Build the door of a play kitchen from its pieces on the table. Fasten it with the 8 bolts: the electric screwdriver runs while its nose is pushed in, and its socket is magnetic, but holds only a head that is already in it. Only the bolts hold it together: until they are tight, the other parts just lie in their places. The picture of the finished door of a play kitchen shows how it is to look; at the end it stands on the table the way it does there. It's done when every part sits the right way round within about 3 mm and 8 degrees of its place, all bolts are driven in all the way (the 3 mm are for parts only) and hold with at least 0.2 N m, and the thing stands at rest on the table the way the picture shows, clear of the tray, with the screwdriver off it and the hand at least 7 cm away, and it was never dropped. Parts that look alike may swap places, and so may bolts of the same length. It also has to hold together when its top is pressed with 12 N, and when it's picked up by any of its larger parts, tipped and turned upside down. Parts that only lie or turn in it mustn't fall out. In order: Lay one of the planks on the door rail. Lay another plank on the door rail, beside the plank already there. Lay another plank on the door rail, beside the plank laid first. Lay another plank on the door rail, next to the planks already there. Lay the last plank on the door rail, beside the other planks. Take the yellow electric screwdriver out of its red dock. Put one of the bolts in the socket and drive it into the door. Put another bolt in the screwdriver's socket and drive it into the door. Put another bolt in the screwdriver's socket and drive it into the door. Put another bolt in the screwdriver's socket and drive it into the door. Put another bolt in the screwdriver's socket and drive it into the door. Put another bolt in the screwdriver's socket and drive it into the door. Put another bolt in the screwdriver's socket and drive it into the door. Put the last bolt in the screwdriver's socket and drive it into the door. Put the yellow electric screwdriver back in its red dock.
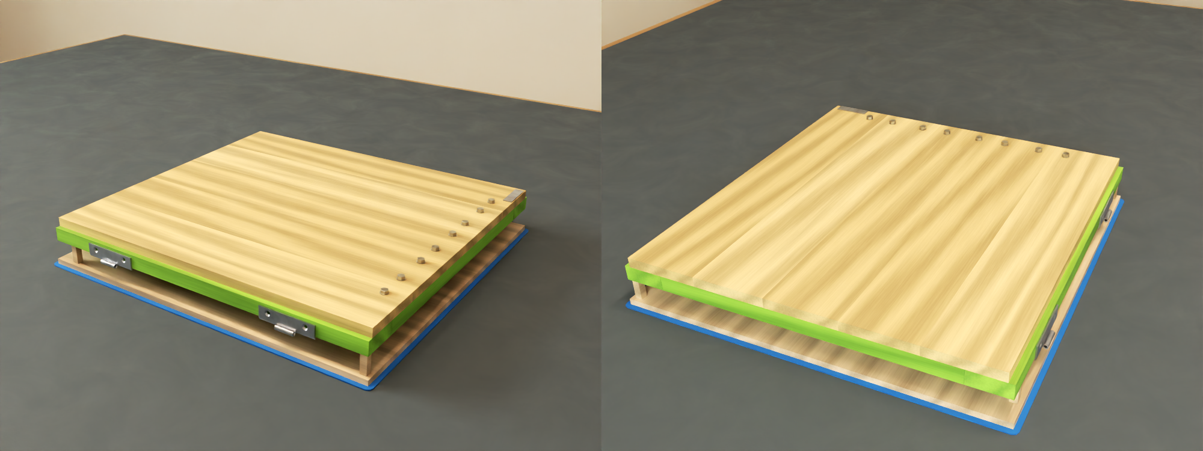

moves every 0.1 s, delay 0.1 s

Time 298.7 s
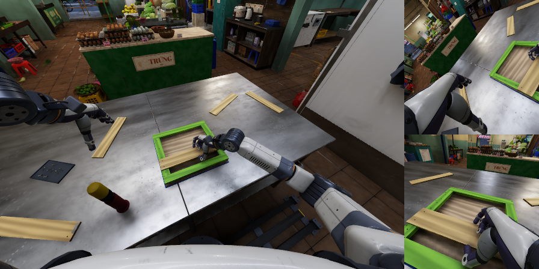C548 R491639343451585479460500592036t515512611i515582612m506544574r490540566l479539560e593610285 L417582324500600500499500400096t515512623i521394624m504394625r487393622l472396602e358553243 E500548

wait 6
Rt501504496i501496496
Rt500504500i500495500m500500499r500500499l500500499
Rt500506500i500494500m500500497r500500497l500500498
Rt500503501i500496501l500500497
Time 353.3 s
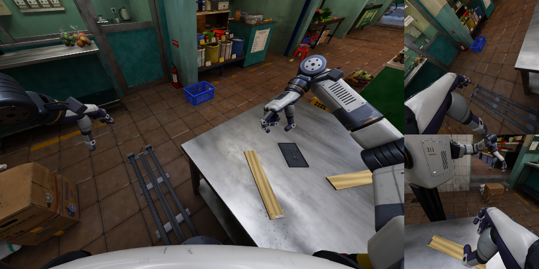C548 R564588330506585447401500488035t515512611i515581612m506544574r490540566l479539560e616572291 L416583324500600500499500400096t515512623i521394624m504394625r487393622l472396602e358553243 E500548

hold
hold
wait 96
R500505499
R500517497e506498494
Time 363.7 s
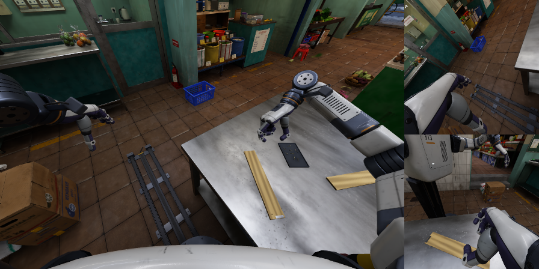C548 R564604327506585447401500488035t515512611i515581612m506544574r490540566l479539560e618576287 L416583324500600500499500400096t515512623i521394624m504394625r487393622l472396602e358553243 E500548

R500547491
R500546489
R500546486
R500543483
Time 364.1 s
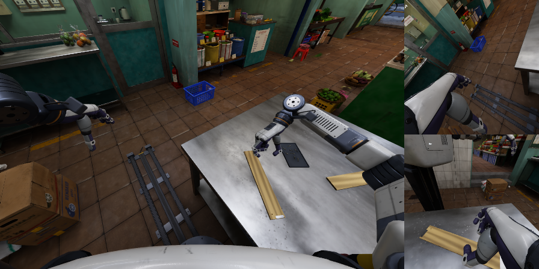C548 R564624323506584447401500488035t515512611i515581612m506544574r490540566l479539560e620582282 L416583324500600500499500400096t515512623i521394624m504394625r487393622l472396602e358553243 E500548

R501538483
R501532489
R501527495e499505498
R500524499
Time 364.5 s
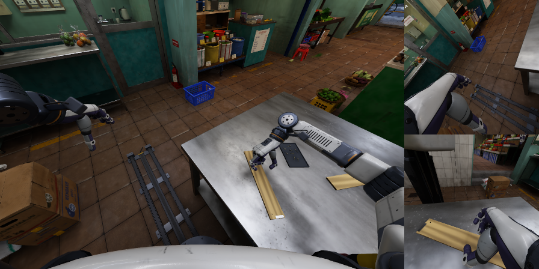C548 R564638318506585447401500488035t515512611i515581612m506544574r490540566l479539560e620586278 L416583324500600500499500400096t515512623i521394624m504394625r487393622l472396602e358553243 E500548

R500518500
R500510500
hold
hold
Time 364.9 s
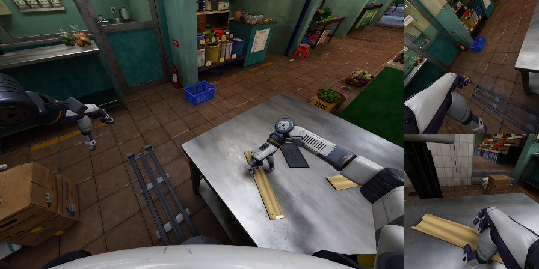C548 R565643318506585447401500489035t515512611i515581612m506544574r490540566l479539560e620588278 L417583324500600500499500400096t515512623i521394624m504394625r487393622l472396602e358553243 E500548

hold
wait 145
R500501500
R500503501
R500504502
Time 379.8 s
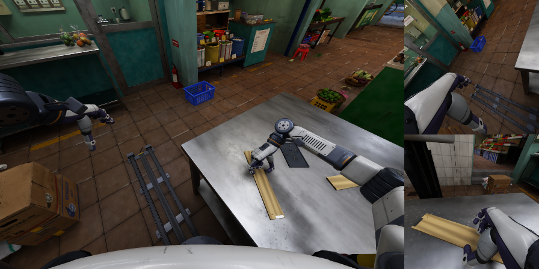C548 R565643318506585447401500489035t515512611i515581612m506544574r490540566l479539560e620588279 L417583324500600500499500400096t515512623i521394624m504394625r487393622l472396602e358553243 E500548

R500505502500499499500
R500505501
R500505501
R501506502
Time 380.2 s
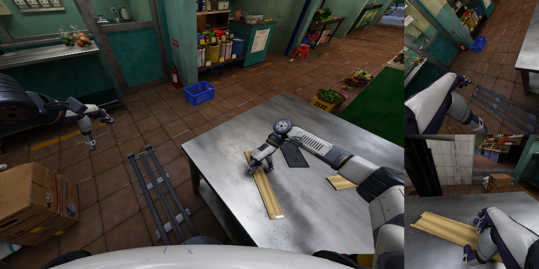C548 R565645319507585447401501488035t515512611i515581612m506544574r490540566l479539560e619589279 L417583324500600500499500400096t515512623i521394624m504394625r487393622l472396602e358553243 E500548

R500506502
R500505501
R500505500
R500505500
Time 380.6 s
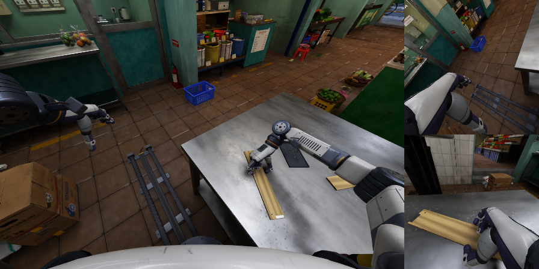C548 R565648319507585447401501488035t515512611i515581612m506544574r490540566l479539560e618590280 L417583324500600500499500400096t515512623i521394624m504394625r487393622l472396602e358553243 E500548

R500505500
R500505500
R500506500
R500500500i500499500
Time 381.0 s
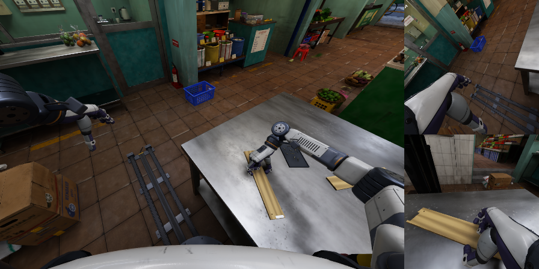C548 R565649320507585448401500488036t515512611i515582612m506544574r490540566l479539560e617590280 L417583324500600500499500400096t515512623i521394624m504394625r487393622l472396602e358553243 E500548

hold
hold
hold
hold
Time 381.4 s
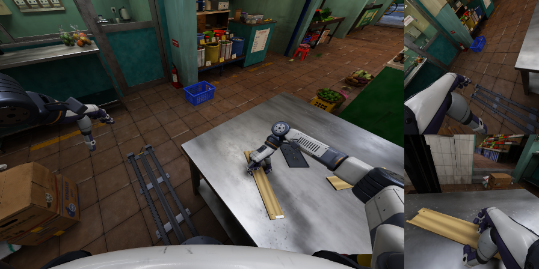C548 R565649319507585447401501488036t515512611i515582612m506544574r490540566l479539560e617590280 L417583324500600500499500400096t515512623i521394624m504394625r487393622l472396602e358553243 E500548

Rr500501500
Ri500498500
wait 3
Rt500503500i500497500
Rt500508499i501492498m500500498r500500498l500501498
Rt501513498i502487497m500500497r500500497l500500497
Rt501513498i502486497m500500497l501500497
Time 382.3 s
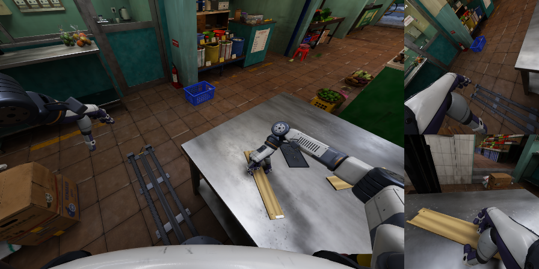C548 R565649319507585447401501488032t516515611i516579611m506544572r490541564l479539558e617590280 L417583324500600500499500400096t515512623i521394624m504394625r487393622l472396602e358553243 E500548

Rt500508498i501491498m500500497r500500497l501500497
R501501499t500508499i501492499m500500497r500500497
R501500499m500500497l500500498
Rm500500497r500500497l500500498
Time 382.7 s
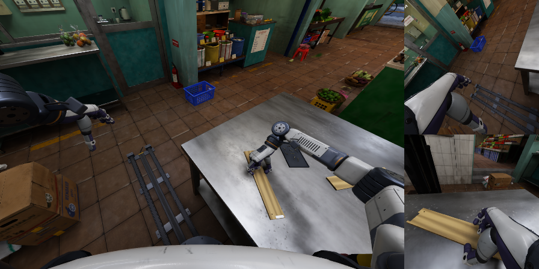C548 R565648319507585447401501488032t516515611i516579611m506544569r490541561l479539555e617590280 L417583324500600500499500400096t515512623i521394624m504394625r487393622l472396602e358553243 E500548

R500500500t500509498i501490498m500500497l500501498
R500499500t500510498m500500497r500501498
Ri501489497l500501499
R500498500t501511498i502488497m500501498r499501498l500501499
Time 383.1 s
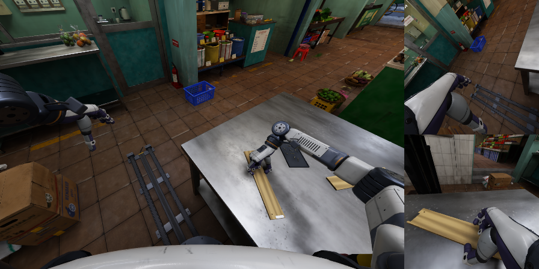C548 R565648319507585447401501488031t515515611i515579612m506544565r490541558l479540553e617590280 L416583324500600500499500400096t515512623i521394624m504394625r487393622l472396602e358553243 E500548

Rl500501499
Rr500501498l500501499
Ri501488497m500500499r500501499l500501499
Rr500501499
R500499500499500500500
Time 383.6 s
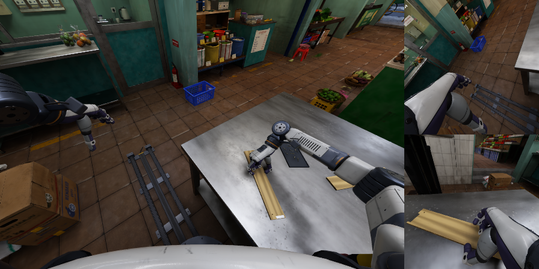C548 R565648319507585447401501488032t516515611i516579612m506545563r490542556l478542551e618590280 L416583324500600500499500400096t515512623i521394624m504394625r487393622l472396602e358553243 E500548

R500497501497500500500
R499495501495500500500
R499492501494500499500
R500490501496500499500
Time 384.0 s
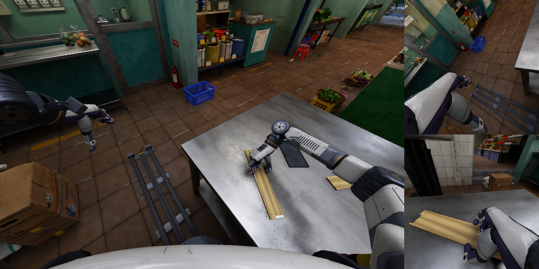C548 R564646319507582443401500488032t516515611i515579612m506545563r490543556l478542551e616590282 L416583324500600500499500400096t515512623i521394624m504394625r487393622l472396602e358553243 E500548

R501488500
R500490500499500500500
R500494500
hold
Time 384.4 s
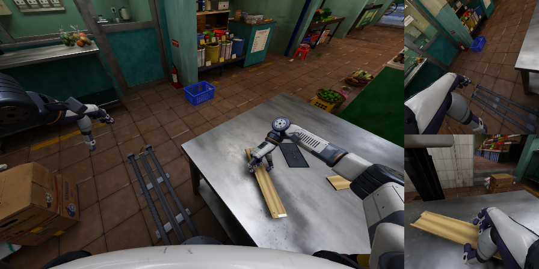C548 R565642319508580441401501488032t516515611i515579612m506545563r490543556l478542551e616589282 L416583324500600500499500400096t515512623i521394624m504394625r487393622l472396602e358553243 E500548

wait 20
Rt500512497
hold
hold
hold
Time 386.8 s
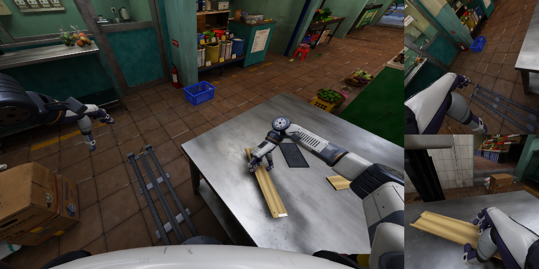C548 R565642319508580441401501488032t515515611i515579612m506545563r490543556l478542551e616589282 L416583324500600500499500400096t515512623i521394624m504394625r487393622l472396602e358553243 E500548

hold
hold
hold
hold
hold
hold
hold
Rt501512497
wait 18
R500495501500501500500
R499484504500504500500
R498478508500508500500
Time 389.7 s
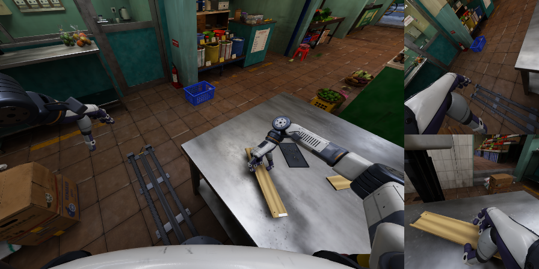C548 R564639320506580440400501490032t515515611i515579612m506545563r490543556l478542551e617588282 L416583324500600500499500400096t515512623i521394624m504394625r487393622l472396602e358553243 E500548

R496482513501514501500
R495488516501518501500
R495492518500519501500
R495493518500519501500
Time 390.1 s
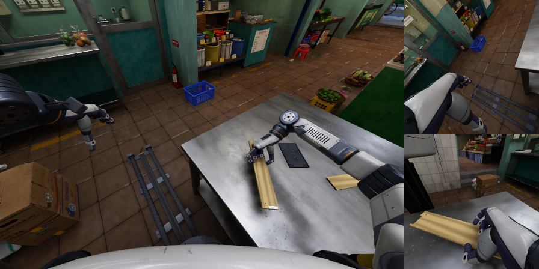C548 R562633326492581441401500513032t515515611i515579612m506545563r490543556l478542551e619586280 L416583324500600500499500400096t515512623i521394624m504394625r487393622l472396602e358553243 E500548

R495494518501520501500
R494494518501520501500e507495492
R494495517500519501500
R494495517500519501500
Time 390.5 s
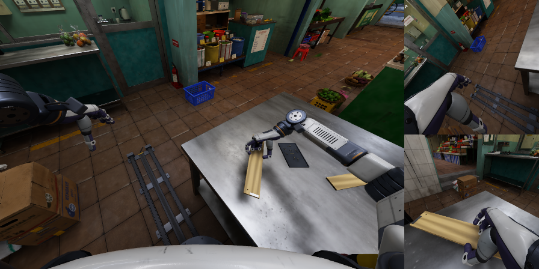C548 R559631333477581446407498537032t515515611i515579612m506545563r490543556l478542551e621586278 L416583324500600500499500400096t515512623i521394624m504394625r487393622l472396602e358553243 E500548

R494495518501520501500
R495494518501520501500
R494494516501520501500
R494494515501520501500
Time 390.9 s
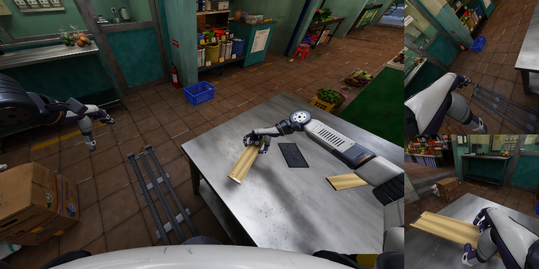C548 R556629342460581456424497565032t515515611i515579612m506545563r490543556l478542551e624585274 L416583324500600500499500400096t515512623i521394624m504394625r487393622l472396602e358553243 E500548

R494494516501520501500
R494493517501519501500
R494493517501519501500
R494494516501518501500e506492496
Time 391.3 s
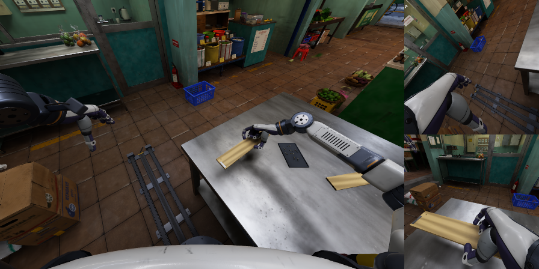C548 R553626349448580470445495583032t515515611i515579612m506545563r490543556l478542551e626583271 L416583324500600500499500400096t515512623i521394624m504394625r487393622l472396602e358553243 E500548

R495495513501515501500
R497496509500511501500
R498498504500506500500
hold
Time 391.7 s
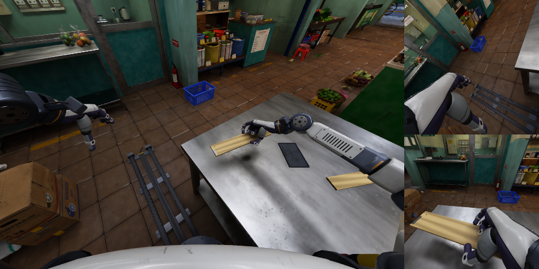C548 R551624354444580480459495591032t515515611i515579612m506545563r490543556l478542551e628581270 L416583324500600500499500400096t515512623i521394624m504394625r487393622l472396602e358553243 E500548

hold
hold
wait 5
B500500497
B500499491
